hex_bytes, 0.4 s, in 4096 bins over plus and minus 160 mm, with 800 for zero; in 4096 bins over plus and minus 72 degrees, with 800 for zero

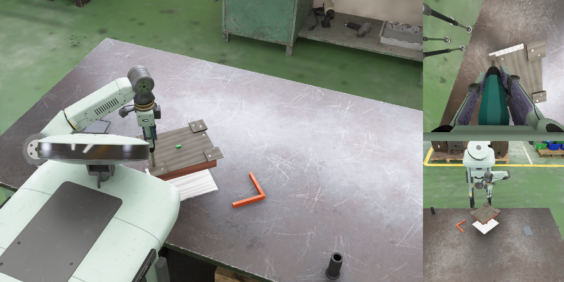R -222 1121 1192, 2 100 0, -7 0 100, 27. Base. Camera 1448, -1 69 73, 100 1 0

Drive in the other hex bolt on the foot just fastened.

7FD7F67D3800800800FF4800800800
